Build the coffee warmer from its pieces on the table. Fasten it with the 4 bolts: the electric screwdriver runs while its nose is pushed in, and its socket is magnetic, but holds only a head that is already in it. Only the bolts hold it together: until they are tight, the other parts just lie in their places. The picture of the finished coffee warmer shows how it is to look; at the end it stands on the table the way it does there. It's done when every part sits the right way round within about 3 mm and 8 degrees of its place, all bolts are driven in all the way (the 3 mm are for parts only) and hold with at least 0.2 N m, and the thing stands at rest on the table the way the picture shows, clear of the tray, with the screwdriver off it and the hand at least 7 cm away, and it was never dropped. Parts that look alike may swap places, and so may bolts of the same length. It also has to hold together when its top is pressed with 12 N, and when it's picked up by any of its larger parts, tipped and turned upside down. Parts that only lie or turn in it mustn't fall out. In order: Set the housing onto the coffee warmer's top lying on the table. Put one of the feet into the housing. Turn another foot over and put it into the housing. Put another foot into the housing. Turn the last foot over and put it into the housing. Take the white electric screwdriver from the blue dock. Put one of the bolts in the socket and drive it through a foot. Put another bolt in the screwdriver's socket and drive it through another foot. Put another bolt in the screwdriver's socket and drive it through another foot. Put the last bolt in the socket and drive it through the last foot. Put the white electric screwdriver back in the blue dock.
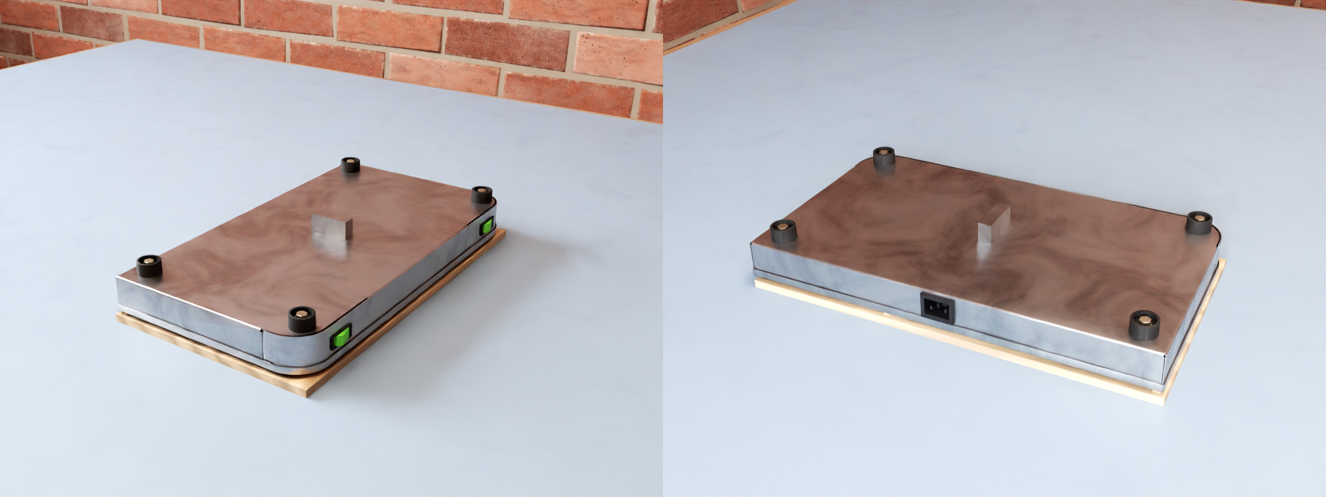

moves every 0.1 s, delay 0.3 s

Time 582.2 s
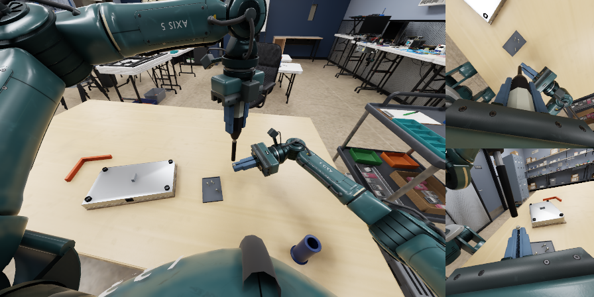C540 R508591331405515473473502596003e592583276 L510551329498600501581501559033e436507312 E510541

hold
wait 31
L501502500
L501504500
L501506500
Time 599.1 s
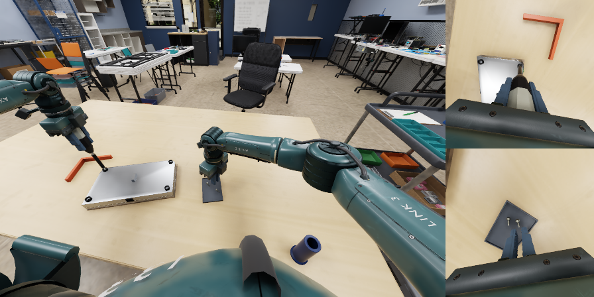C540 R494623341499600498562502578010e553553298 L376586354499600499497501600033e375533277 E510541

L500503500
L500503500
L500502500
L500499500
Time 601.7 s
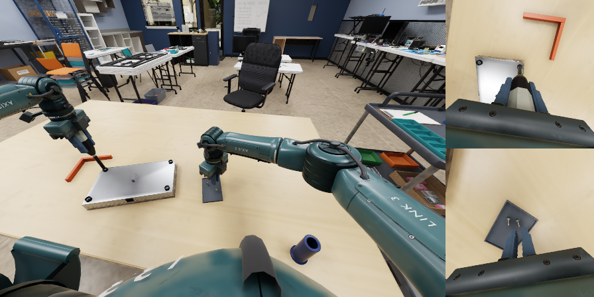C540 R494623342499600498562502578010e552553298 L376588354498600499497501600033e375534278 E510541

hold
hold
hold
hold
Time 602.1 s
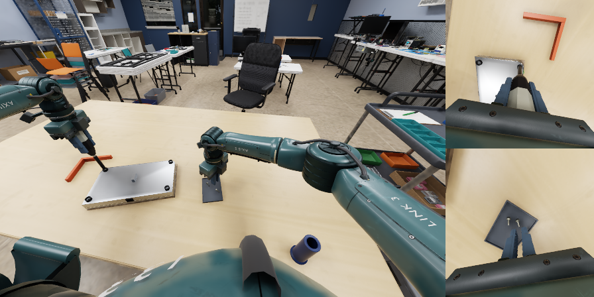C540 R494623342499600498562502578010e552553298 L376588354498600499497501600033e375534278 E510541

L500506500
hold
hold
hold
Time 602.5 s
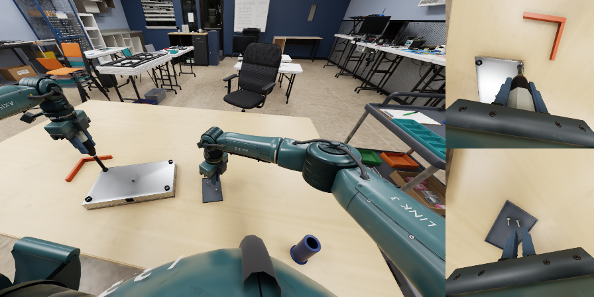C540 R494623342499600498562502578010e552553298 L376589354498600499497501600033e375534278 E510541

hold
L500506500
hold
hold
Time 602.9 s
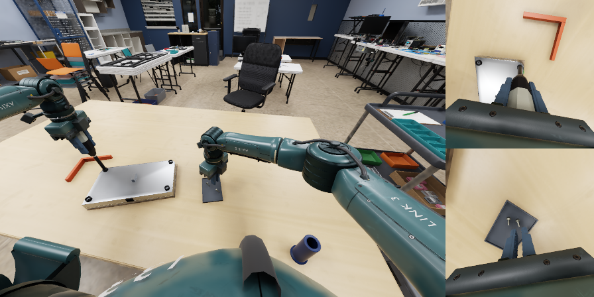C540 R494623342499600498562502578010e552553298 L376589354498600499497501600033e375534278 E510541

hold
hold
L500506500
hold
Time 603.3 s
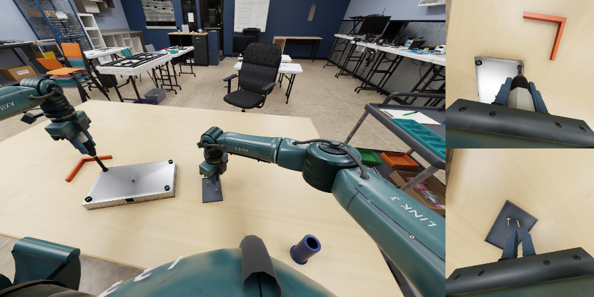C540 R494623342499600498562502578010e552553298 L376589354498600499497501600033e375534278 E510541

hold
hold
hold
L500506500
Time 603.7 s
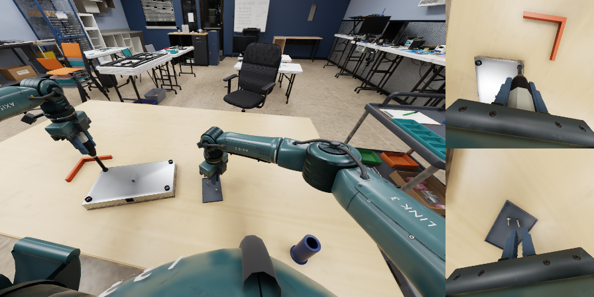C540 R494623342499600498562502578010e552553298 L376589354498600499497501600033e375534278 E510541

hold
hold
hold
hold
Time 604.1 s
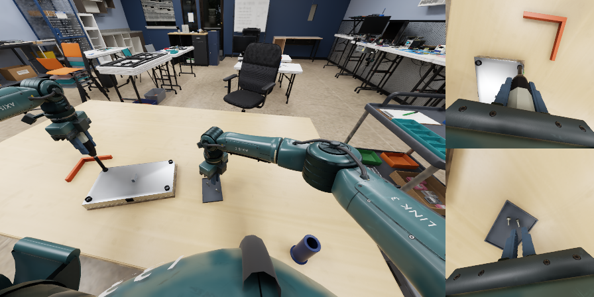C540 R494623342499600498562502578010e552553298 L376589354498600499497501600033e375534278 E510541

hold
hold
hold
hold
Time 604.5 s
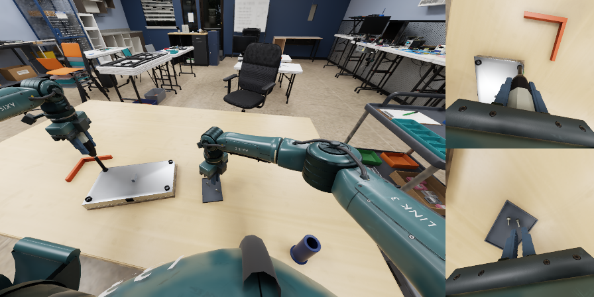C540 R494623342499600498562502578010e552553298 L376589354498600499497501600033e375534278 E510541

L500502500
L500497499
L500490500
L500484500
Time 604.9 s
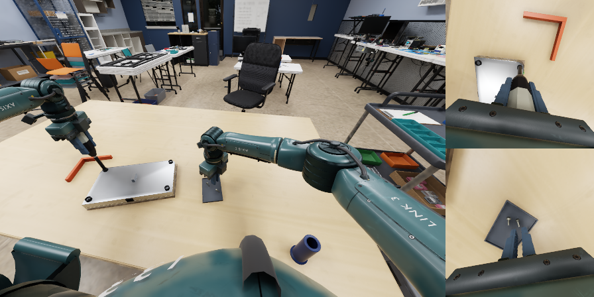C540 R494623342499600498562502578010e552553298 L376589354498600499497501600033e375534278 E510541

L501479500
L500483499
L500490500
hold
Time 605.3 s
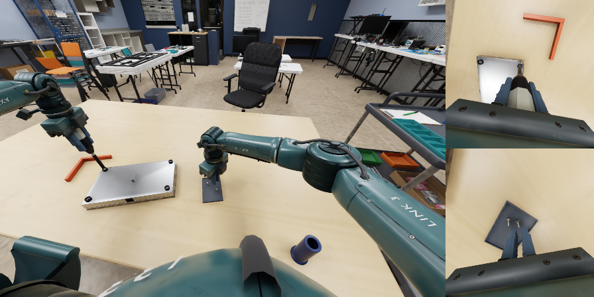C540 R494623341499600498562503578010e552553298 L376584354499600499497501600033e375533278 E510541

hold
hold
hold
hold
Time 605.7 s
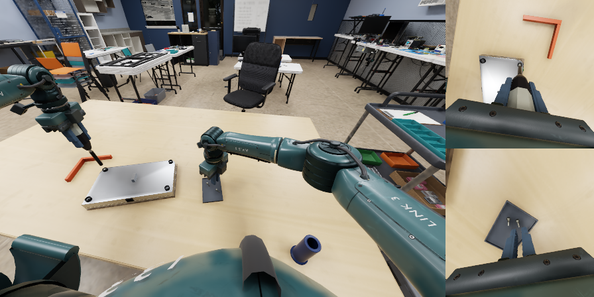C540 R494623341499600498562502578010e553553298 L376581354499600499497501600033e376533278 E510541

L500499499
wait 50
R500500500
R499501501
R497503502
R496504503
R497504502
R499504501
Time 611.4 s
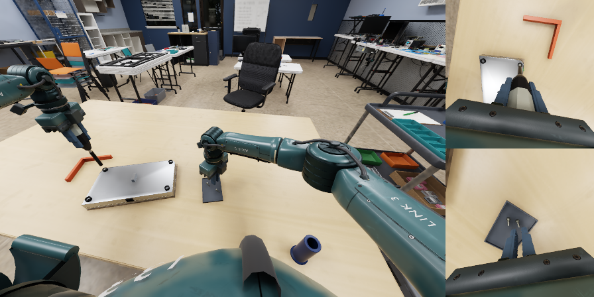C540 R493623342499600498562503578010e551554298 L376581354499600499497501600033e375533277 E510541

R500505500
R500506500
R500506500
R500506500
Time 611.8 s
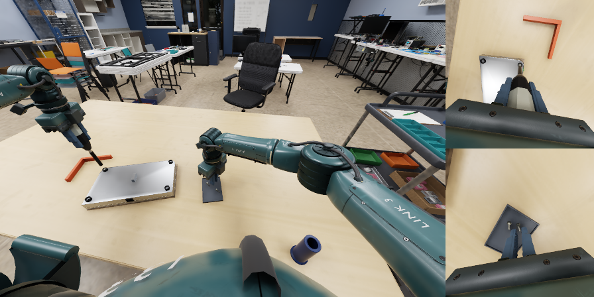C540 R493625342499600498562503578010e550555298 L376581354499600499497501600033e375533277 E510541

R501505500
R501504499
R500500500
hold
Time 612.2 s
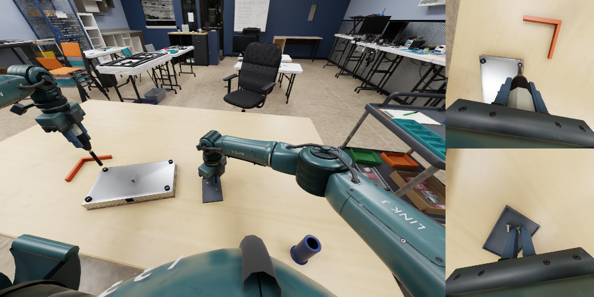C540 R492628343499600498562502578010e549556297 L376581354499600499497501600033e375533277 E510541

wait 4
R500500500500500500497
hold
hold
R500500499500500500497
hold
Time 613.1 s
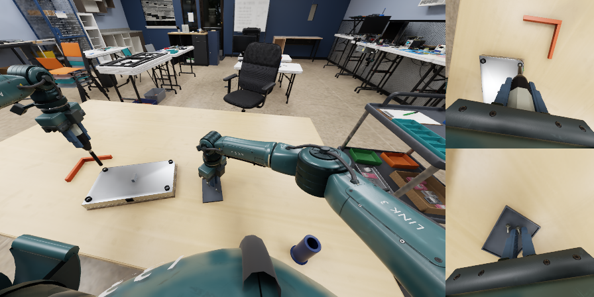C540 R492628343499600498562502578004e549556297 L376581354499600499497501600033e375533277 E510541

hold
R500500500500500500507
hold
hold
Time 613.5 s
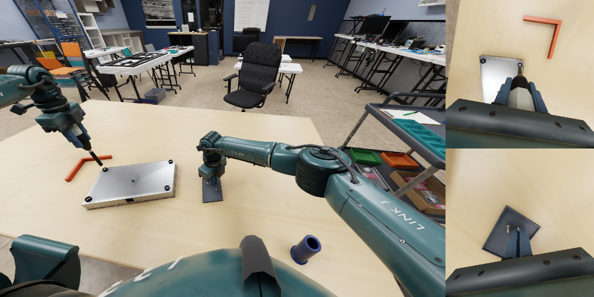C540 R492628342499600498562502578003e549556297 L376581354499600499497501600033e375533277 E510541

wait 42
R501496500 L504498499500501500500
R501491500 L510496498500502500500
R501482500500499501500 L522493497500504500500
R501473500501499502500 L534489495500507500500
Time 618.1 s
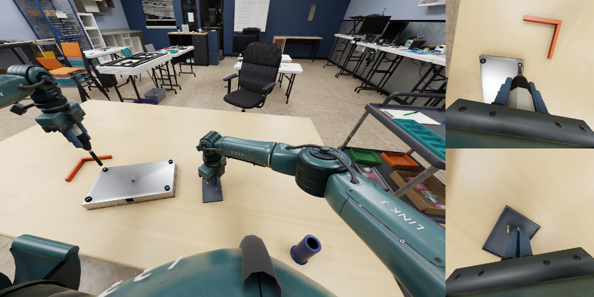C540 R492628342499600498562502578003e549556297 L377581354499600499498501600033e375533277 E510541

R504471499502496509500 L545486493500509500500
R508475497503491518500 L551485491500510500500
R512480495504487525500 L554484490500511500500
R513481493505485529500 L554484489500511499500
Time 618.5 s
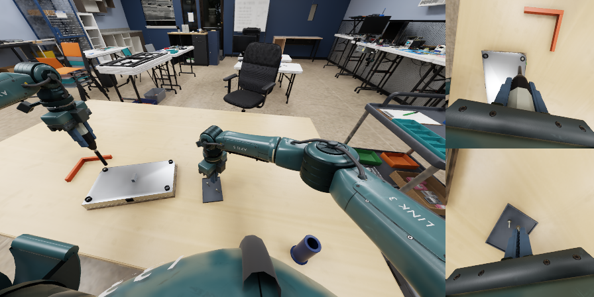C540 R493619342496600499561503579003e556551299 L387579352498600499505501600033e375532277 E510541

R513482493505484530500 L554485490500511499500e507490511
R513481493505485530500 L555486491499511500500
R513481493506485529500 L555486492499512500500
R514481493506485529500 L554486492500511499500
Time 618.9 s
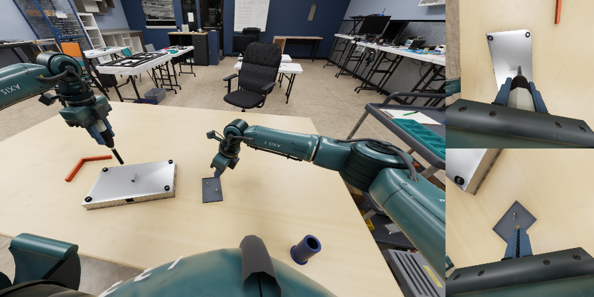C540 R498610340456590501537517591003e582556294 L412572347498600500523500597033e377530280 E510541

R515480493505484530500 L553485492500511499500
R516480492505484530500 L553485491500511500500e521484522
R517480492506485530500 L554485491500511500500
R517479490506485529500 L554485491500511500500
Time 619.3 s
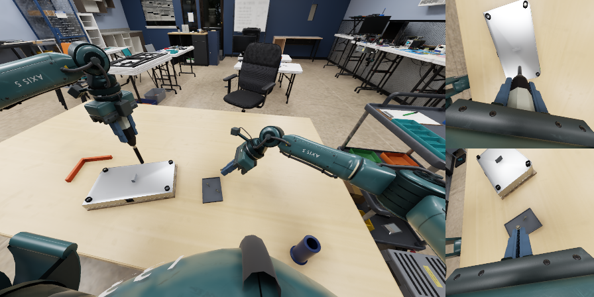C540 R504602337423563494508519598003e596568283 L435566343498600500538501592033e383526288 E510541

R514481490505485527500 L554486491500511499500
R508485491504487523500 L554486491500511499500
R500491492503491516500 L553485491500511500500
R492497493 L553484491500512500500e538483519
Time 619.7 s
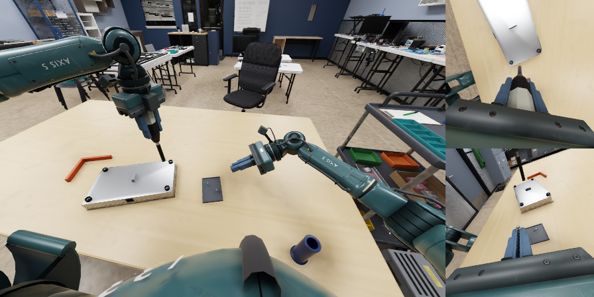C540 R510594334407533482484510598003e596578276 L455561340498600500551501586033e395519298 E510541

R491500495 L553484490500511500500
R495500498 L553484490500511499500
R499500500 L553483490500511499500
L554484489500511500500
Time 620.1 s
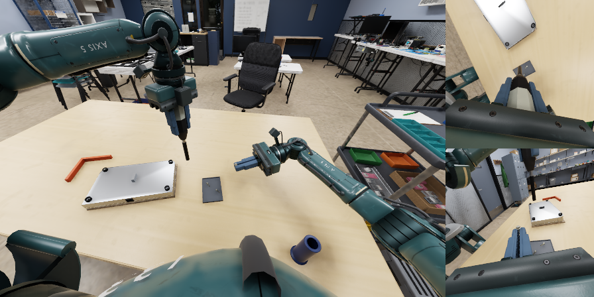C540 R509591332405515473473502596003e593582276 L478555335498600500565501576033e411512307 E510541

L549487490500510500500
L540493493500509499500
L525502497500506499500
L511510499
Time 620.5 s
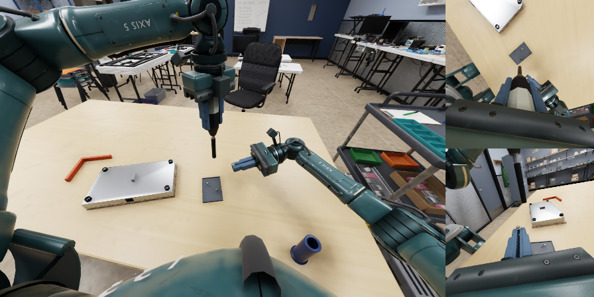C540 R508591331405516473473502596003e593582276 L503548330498600500577502563033e430507312 E510541

L502510500
hold
hold
hold
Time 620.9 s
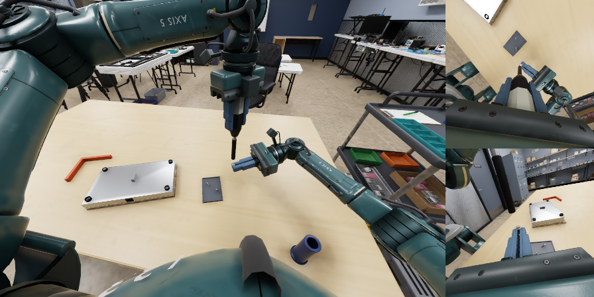C540 R508591331405516473473502596003e593582276 L510550329498600500581501559033e436508313 E510541

hold
L500499500
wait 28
L501500500
L501502502
L501504502
L501505501
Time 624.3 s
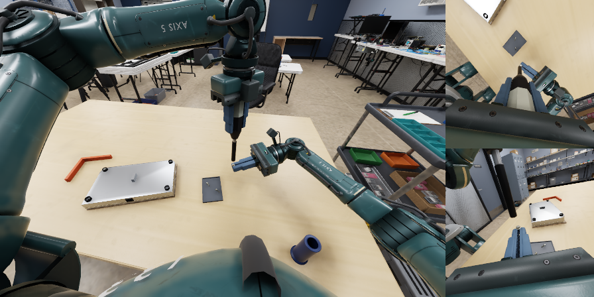C540 R508591331405516473473502596003e593582276 L510551329498600500580501559033e436508313 E510541

L500505500
L500505500
L500505500
L500505500
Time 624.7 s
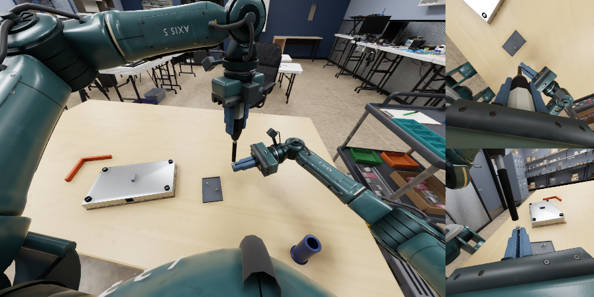C540 R508591331405516473473502596003e593582276 L510553330498600500580501559033e436510314 E510541

L500504500
L500503500
L500503500
L500503500
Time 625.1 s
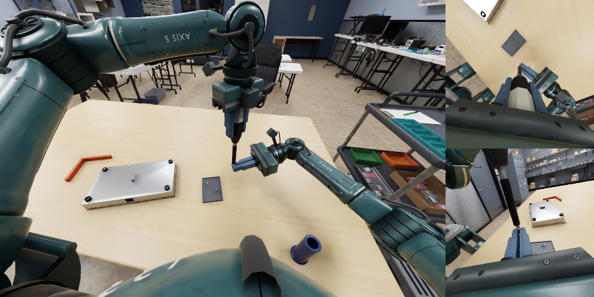C540 R508591331405516473473502596003e593582276 L510555330498600500580501559033e436511314 E510541

L501504500
L500505500
R499497500499500503500 L500505500
R499496500499500505500 L500506500
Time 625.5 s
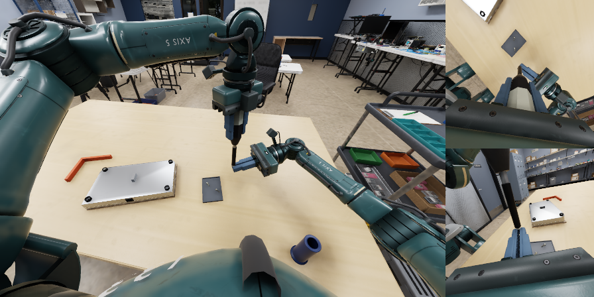C540 R509591331405516473473502596003e593582276 L510557330498600500580501559033e436511314 E510541

R498496499498500507500 L500506500
R498497499498500509500 L500507500
R498497500498500509500
R498497500498500508500 L500505500
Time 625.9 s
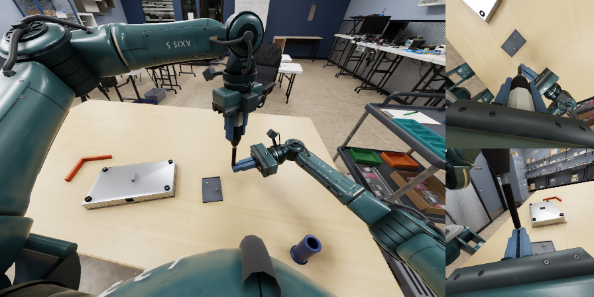C540 R508592331405513473473503596003e592583275 L510558330498600500580501560033e436512314 E510541

R499497500499499506507
hold
hold
hold
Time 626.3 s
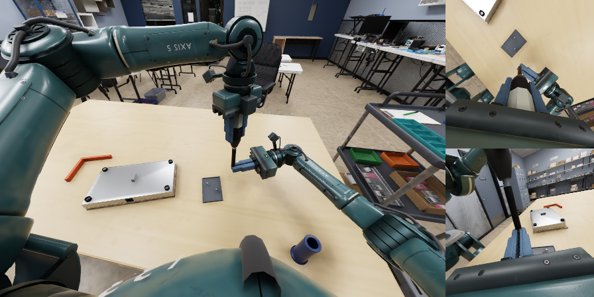C540 R508592331404502473473503596004e590586274 L510559330498600500580502560033e435512315 E510541

R500497500500500501500
hold
hold
hold
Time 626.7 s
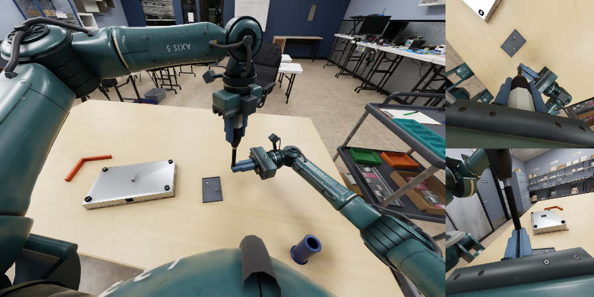C540 R508592331404501472472502596004e589586274 L510559330499600501580501560033e435512314 E510541

hold
hold
hold
hold
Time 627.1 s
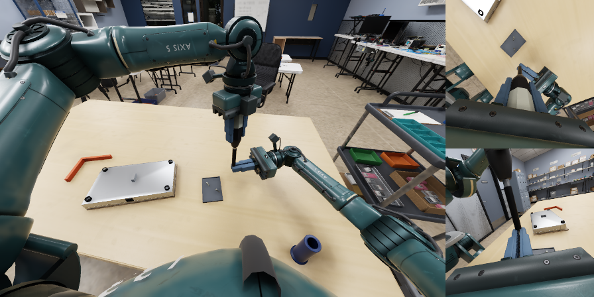C540 R508591331404501473473502596004e589586274 L510559330499600500580501560033e435512315 E510541

hold
hold
hold
hold
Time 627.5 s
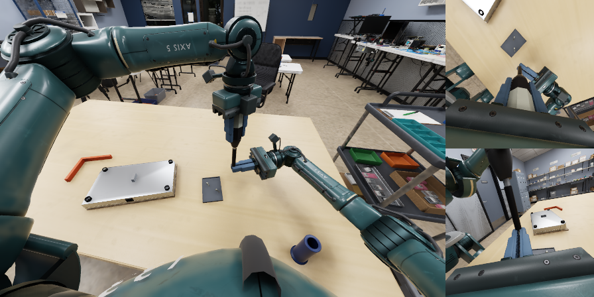C540 R508592331404501473473502596004e589586274 L510559330499600500580501560033e435512314 E510541

hold
hold
hold
hold
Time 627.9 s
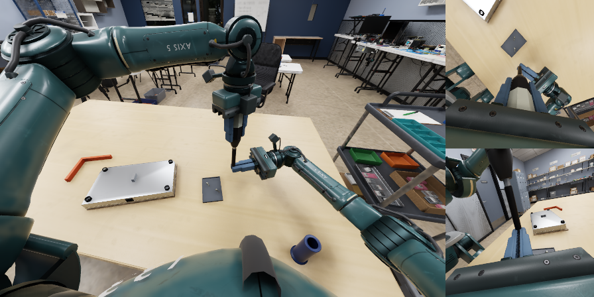C540 R508591331404500473473502596004e589586274 L510559330499600500580501560033e435512314 E510541

hold
hold
hold
hold
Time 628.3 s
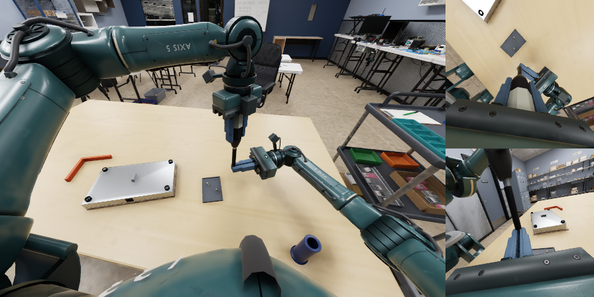C540 R508591331404501473473502596004e589586274 L510559330499600500580501560033e435512314 E510541

hold
hold
hold
hold
